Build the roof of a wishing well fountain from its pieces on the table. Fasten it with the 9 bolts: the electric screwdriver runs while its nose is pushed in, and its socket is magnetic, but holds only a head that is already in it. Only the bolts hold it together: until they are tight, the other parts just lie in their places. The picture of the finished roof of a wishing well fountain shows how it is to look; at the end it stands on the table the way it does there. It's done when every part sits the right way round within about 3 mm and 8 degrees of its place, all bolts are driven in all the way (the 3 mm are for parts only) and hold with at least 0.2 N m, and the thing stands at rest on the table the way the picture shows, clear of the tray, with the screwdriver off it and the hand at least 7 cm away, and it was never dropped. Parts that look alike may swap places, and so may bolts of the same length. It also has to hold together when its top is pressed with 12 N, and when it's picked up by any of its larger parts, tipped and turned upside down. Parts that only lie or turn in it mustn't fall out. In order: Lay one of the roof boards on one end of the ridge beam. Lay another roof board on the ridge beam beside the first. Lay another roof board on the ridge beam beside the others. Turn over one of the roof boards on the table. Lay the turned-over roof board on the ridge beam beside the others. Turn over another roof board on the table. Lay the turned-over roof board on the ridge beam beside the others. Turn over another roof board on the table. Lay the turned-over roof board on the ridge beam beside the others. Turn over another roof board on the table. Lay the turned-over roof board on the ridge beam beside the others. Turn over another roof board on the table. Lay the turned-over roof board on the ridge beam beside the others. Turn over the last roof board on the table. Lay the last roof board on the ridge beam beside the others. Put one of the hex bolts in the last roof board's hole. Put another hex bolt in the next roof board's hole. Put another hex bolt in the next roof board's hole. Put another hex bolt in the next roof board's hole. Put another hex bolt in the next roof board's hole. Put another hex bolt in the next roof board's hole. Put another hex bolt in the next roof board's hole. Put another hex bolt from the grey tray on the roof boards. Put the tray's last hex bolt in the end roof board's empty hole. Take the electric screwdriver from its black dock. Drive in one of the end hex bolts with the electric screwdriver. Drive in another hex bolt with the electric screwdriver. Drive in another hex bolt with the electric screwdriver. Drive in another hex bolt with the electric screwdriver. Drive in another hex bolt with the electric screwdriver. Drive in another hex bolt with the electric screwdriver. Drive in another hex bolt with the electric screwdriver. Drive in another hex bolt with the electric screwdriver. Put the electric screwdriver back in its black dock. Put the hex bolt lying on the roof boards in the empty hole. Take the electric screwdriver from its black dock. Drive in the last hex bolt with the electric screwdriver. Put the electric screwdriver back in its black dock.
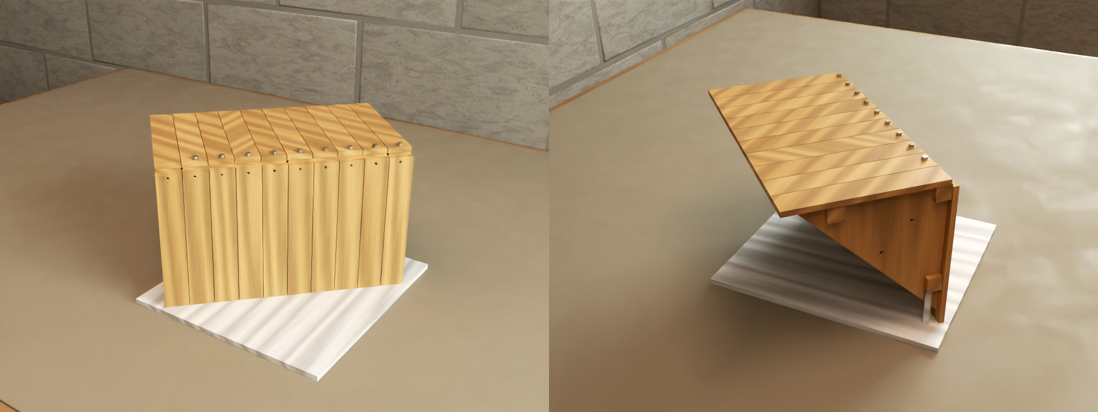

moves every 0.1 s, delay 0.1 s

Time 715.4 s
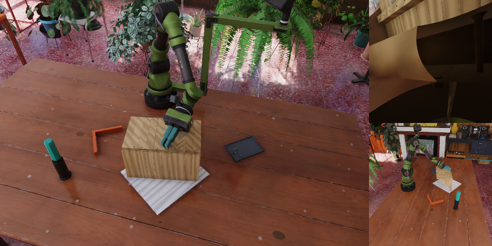C544 R489671399457534416589500455006e488595493

hold
hold
hold
hold
hold
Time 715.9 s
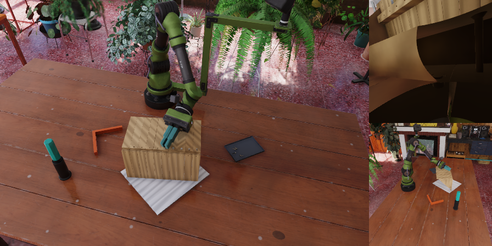C544 R489671399457534416589500455006e488595493

hold
hold
hold
hold
hold
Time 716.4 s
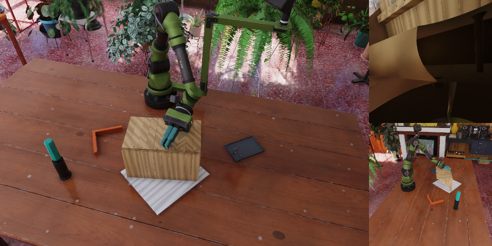C544 R489671399457534416589500455006e488595493

hold
hold
hold
hold
hold
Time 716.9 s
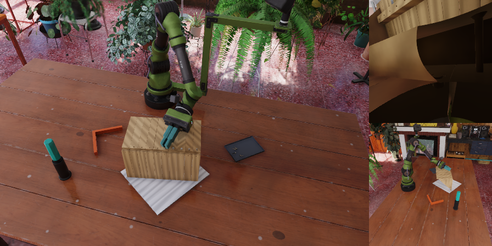C544 R489671399457534416589500455006e488595493

hold
hold
hold
hold
hold
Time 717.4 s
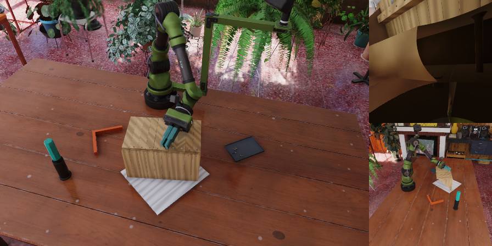C544 R489671399457534416589500455006e488595493

hold
hold
hold
hold
hold
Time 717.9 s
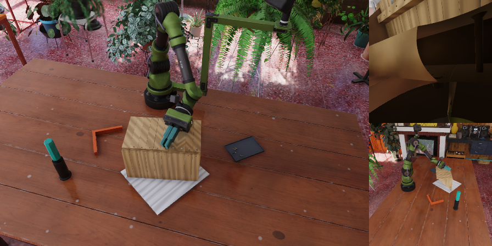C544 R489671399457534416589500455006e488595493

hold
hold
hold
hold
hold
hold
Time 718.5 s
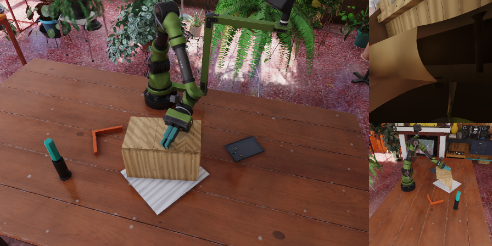C544 R489671399457534416589500455006e488595493

hold
hold
hold
hold
hold
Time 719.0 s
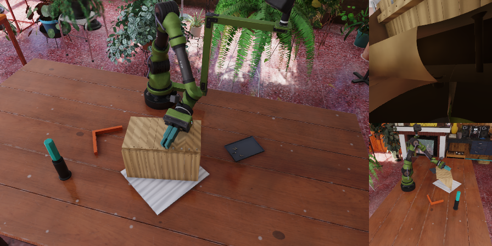C544 R489671399457534416589500455006e488595493

hold
hold
hold
hold
hold
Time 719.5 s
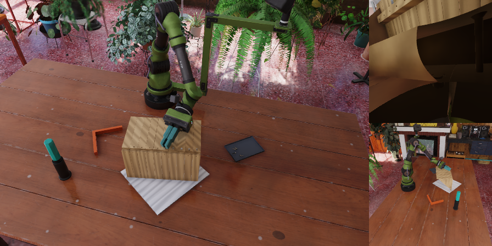C544 R489671399457534416589500455006e488595493

hold
hold
hold
hold
hold
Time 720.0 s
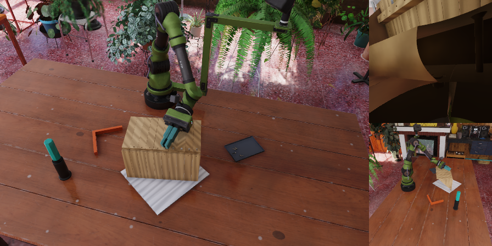C544 R489671399457534416589500455006e488595493

hold
hold
hold
hold
hold
hold
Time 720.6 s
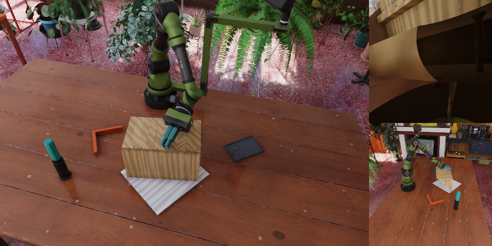C544 R489671399457534416589500455006e488595493

hold
hold
hold
hold
hold
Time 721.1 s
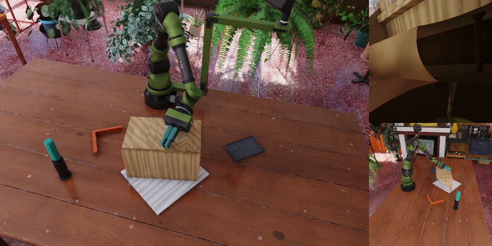C544 R489671399457534416589500455006e488595493

hold
hold
hold
hold
hold
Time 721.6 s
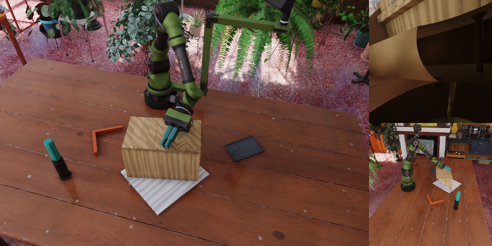C544 R489671399457534416589500455006e488595493

hold
hold
hold
hold
hold
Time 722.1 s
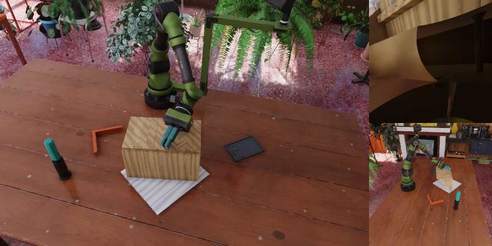C544 R489671399457534416589500455006e488595493

hold
hold
hold
hold
hold
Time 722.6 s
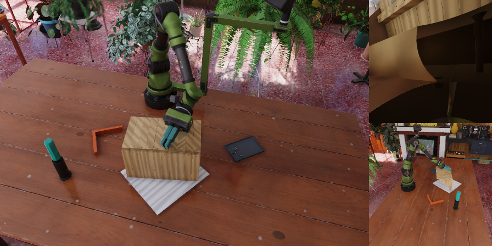C544 R489671399457534416589500455006e488595493

hold
hold
hold
hold
hold
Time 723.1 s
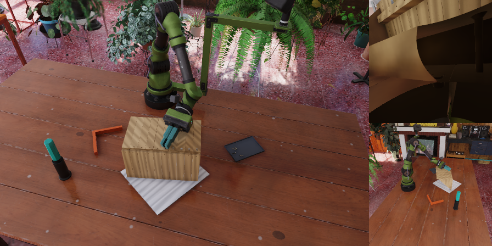C544 R489671399457534416589500455006e488595493

hold
hold
hold
hold
hold
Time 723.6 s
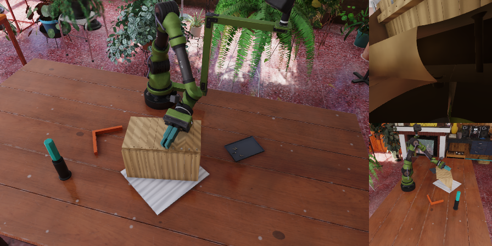C544 R489671399457534416589500455006e488595493

hold
hold
hold
hold
hold
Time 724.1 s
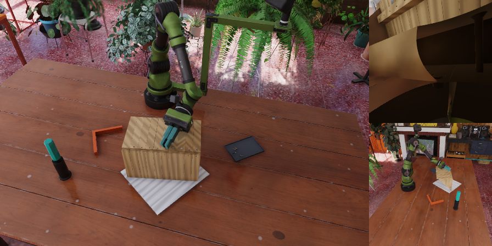C544 R489671399457534416589500455006e488595493

hold
hold
hold
hold
R500501500
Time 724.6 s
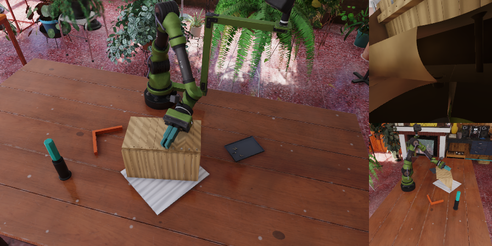C544 R489671399457534416589500455006e488595493

R500501500500500500514
R500501500500500500505
hold
hold
hold
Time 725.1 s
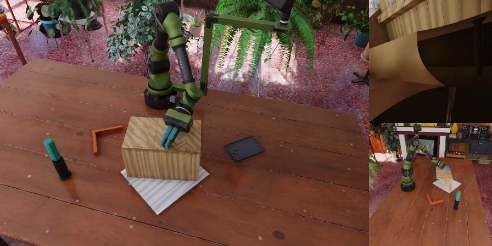C544 R489672399457534416589500454013e488595493

hold
R501497500500500499500
R501487500500500497500
R502476500501501495500
R509468502503503490500
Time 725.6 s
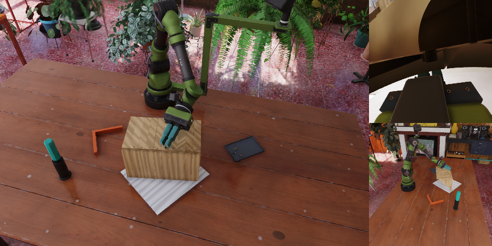C544 R489665399458538417588496453011e486593497

R520467505504504485500
R535480509505505481500
R545497512506507479500
R549511513506508480500
R549519513506508481500
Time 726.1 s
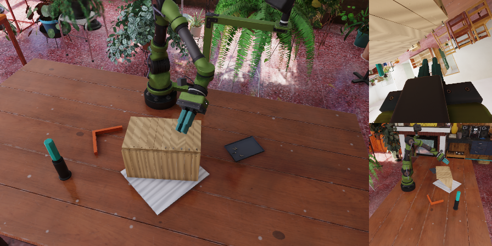C544 R511661406466560428576473442011e486591503

R548523512506508482500
R547524512507509483500
R545525513507510483500
R544527513507510484500
R543530513507510484500
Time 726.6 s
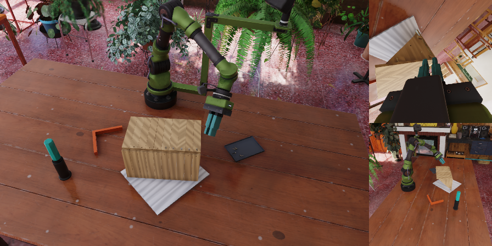C544 R535674414476579443554462425011e494596493

R542533512508510484500
R542533511508510485500
R540534510508511486500e514519476
R539535510508511486500
R537536510509512486500
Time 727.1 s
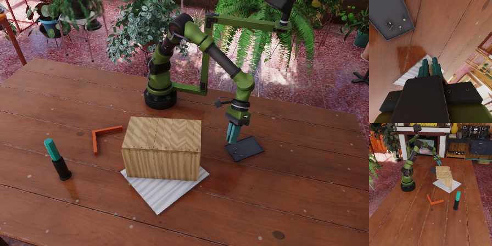C544 R555691421487590459529464411011e504606482

R537535511509512487500
R536533511509511488500
R533531510508510490500
R528529509507509492500
R518524506505506494500
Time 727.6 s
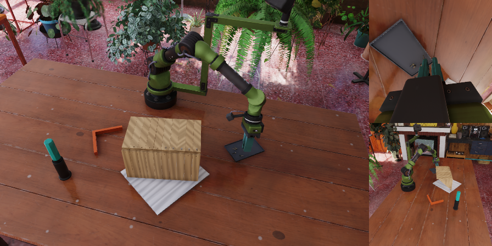C544 R573709427498597477504477403011e513618473

R510518503
R504509501501501498500
hold
R499500500500500500500
hold
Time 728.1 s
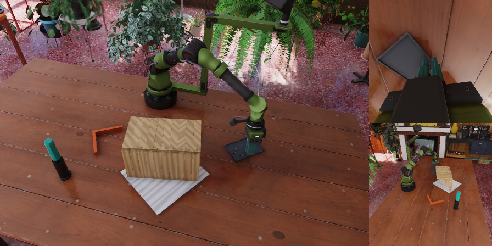C544 R575714428500598479500479402011e514621471

hold
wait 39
R497500500
R489502500
R482505500
R480507501
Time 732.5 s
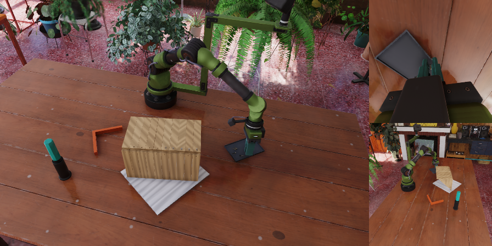C544 R572714428500598479501479402011e512619471

R483508501
R491509501
R497508500
R499505500
hold
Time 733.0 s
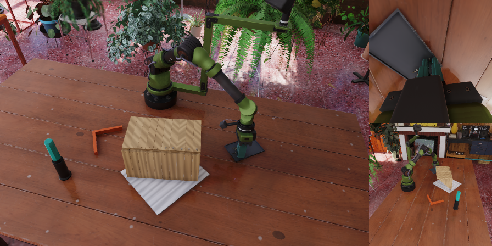C544 R566718428500598479500479402011e510619470

R500501500500500500489
hold
hold
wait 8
R501500501
R505495504
